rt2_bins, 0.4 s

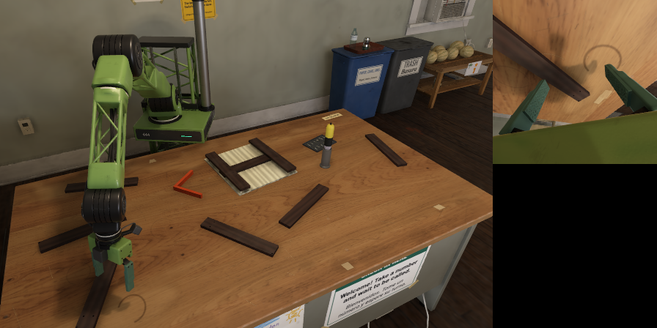R 1046 145 71, 16 -6 -99, 36 93 0, 104. Base. Camera 1632 581 876, -83 -8 -56, -10 100 -1

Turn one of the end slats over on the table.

0 100 117 125 135 149 187 13 128 128 128
